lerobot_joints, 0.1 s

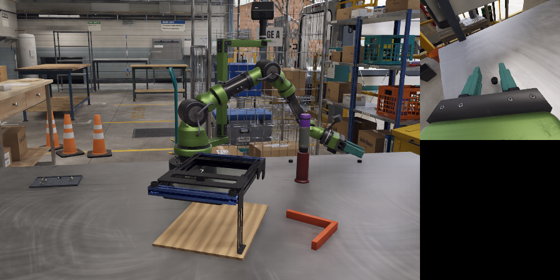R joints -56 59 8 84 -135 57 -53, 426 493 40, 88 30 -38, 32 -95 0, 40. Camera 859 -1052 431, -58 78 -22, 80 60 0
{"j1.pos": -55.8, "j2.pos": 59.1, "j3.pos": 7.9, "j4.pos": 84.3, "j5.pos": -135.3, "j6.pos": 57.0, "j7.pos": -53.4, "grip.pos": 43}

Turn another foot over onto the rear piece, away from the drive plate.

{"j1.pos": -55.7, "j2.pos": 59.3, "j3.pos": 7.8, "j4.pos": 84.5, "j5.pos": -135.8, "j6.pos": 57.2, "j7.pos": -52.7, "grip.pos": 30}
